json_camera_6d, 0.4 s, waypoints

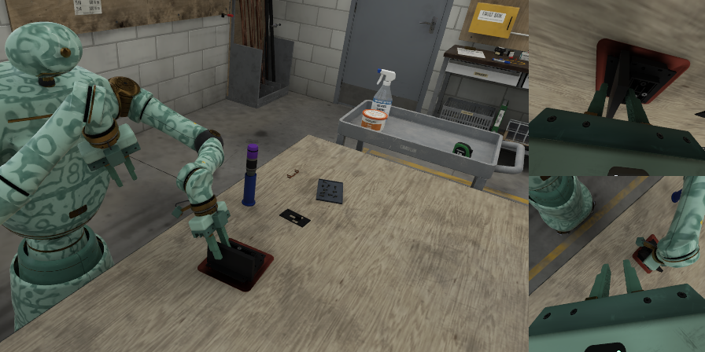R -319 3 917, 10 68 73, 84 -45 30, 24. L -114 200 1072, 30 90 30, 46 -42 78, 33. Base. Camera 784, 9 -86 -50
{"right": {"position": [-0.319, 0.003, 0.917], "rotation": [-0.532, -0.584, 0.613, 0.841, -0.447, 0.304], "gripper": 0.024}, "left": {"position": [-0.114, 0.200, 1.072], "rotation": [-0.835, 0.093, 0.543, 0.463, -0.416, 0.783], "gripper": 0.033}, "base": [0.000, 0.000, 0.000]}

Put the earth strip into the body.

{"right": {"position": [-0.319, 0.003, 0.917], "rotation": [-0.532, -0.583, 0.613, 0.841, -0.448, 0.304], "gripper": 0.024}, "left": {"position": [-0.116, 0.068, 1.008], "rotation": [-0.834, 0.095, 0.544, 0.463, -0.415, 0.783], "gripper": 0.033}, "base": [0.000, 0.000, 0.000]}
